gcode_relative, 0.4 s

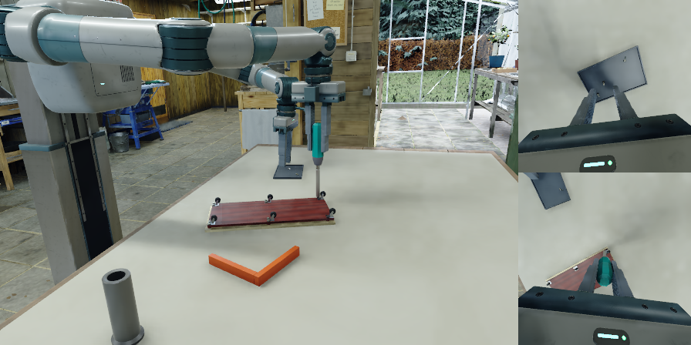R 709 37 922, 0 -1 -100, 96 -28 0, 28. L 537 318 792, -7 0 -100, -8 -100 0, 41. Base. Camera 882 -897 1156, -33 89 -30, 94 33 -5

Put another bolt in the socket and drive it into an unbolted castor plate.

T1 G91 G1 X0.0 Y0.0 Z0.0 A0.0 B0.0 C0.0 S0.2
T2 G91 G1 X3.2 Y0.0 Z-10.2 A0.0 B0.0 C0.0 S5.1
